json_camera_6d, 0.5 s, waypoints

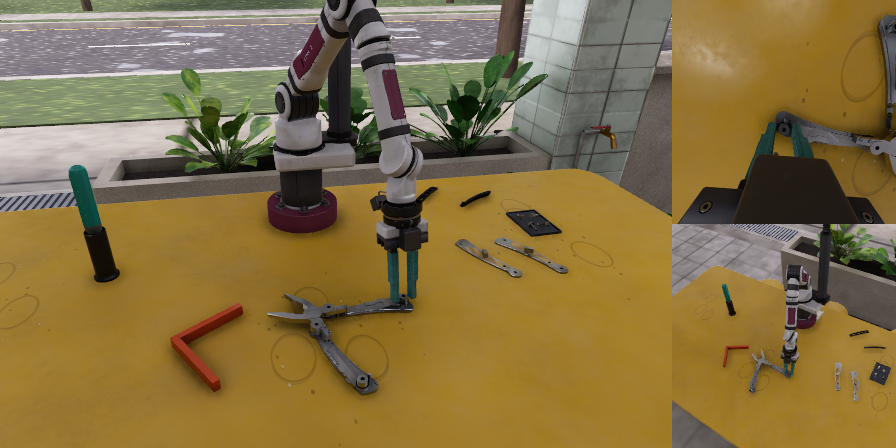R 122 125 857, 6 94 33, -94 16 -28, 22. Camera 548, 0 -88 -48
{"arm": {"position": [0.122, 0.125, 0.857], "rotation": [0.323, 0.294, -0.900, -0.944, 0.165, -0.285], "gripper": 0.022}}

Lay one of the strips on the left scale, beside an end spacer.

{"arm": {"position": [0.122, 0.104, 0.844], "rotation": [0.325, 0.294, -0.899, -0.943, 0.167, -0.286], "gripper": 0.022}}
